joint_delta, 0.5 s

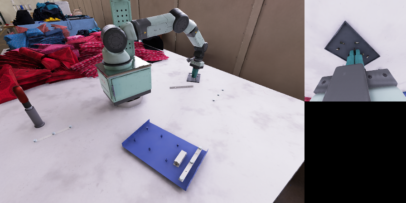R joints -78 76 18 59 -23 56 5, 43 561 18, 1 -13 -99, 100 5 0, 6. Camera 772 -308 553, -69 44 -58, 56 83 -3

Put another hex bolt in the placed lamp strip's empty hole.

R509454496549511492532497
